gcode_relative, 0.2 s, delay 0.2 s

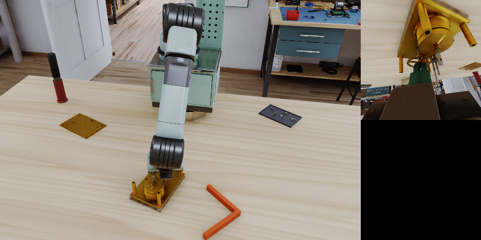R 463 19 83, -59 -19 -79, 29 -96 2, 3. Camera 1126 196 719, -81 -16 -56, -19 98 0

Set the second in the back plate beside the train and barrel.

G91 G1 X-0.1 Y0.1 Z-1.0 A0.5 B0.1 C0.7 S0.0
